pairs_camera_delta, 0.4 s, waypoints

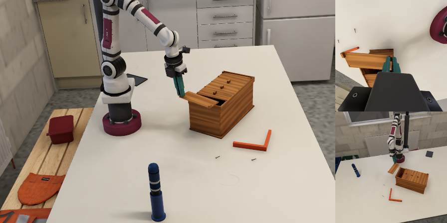R 53 -74 1686, 19 79 58, -72 -29 63, 6. Camera 975, -8 -87 -49

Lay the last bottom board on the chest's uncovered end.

position x=+35 y=-32 z=+45 rotation rx=+0.2 ry=-6.1 rz=-3.7 grip=-5
